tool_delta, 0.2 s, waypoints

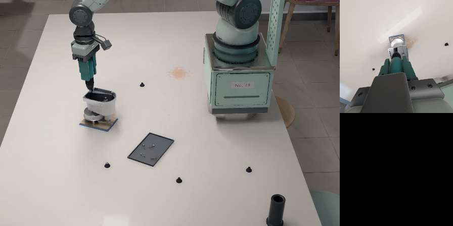R -277 890 1502, 0 100 0, 37 0 93, 35. Camera 1091, 0 57 82, 100 1 0

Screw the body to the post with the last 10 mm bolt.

R498497456500500499465
